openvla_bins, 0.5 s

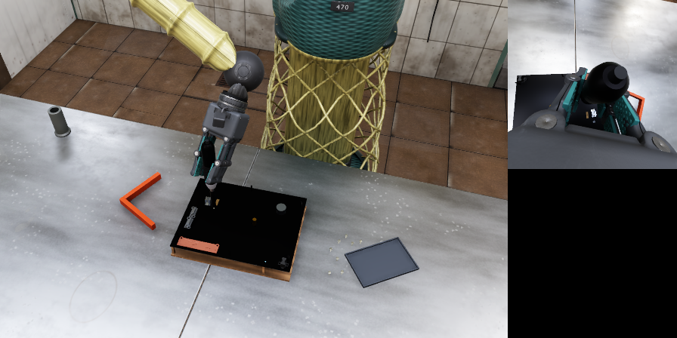R -101 5 1071, -35 92 19, -83 -39 39, 29. Base. Camera 1762, 0 -69 -73

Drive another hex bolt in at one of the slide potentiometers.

91 138 143 128 112 112 0 128 128 128
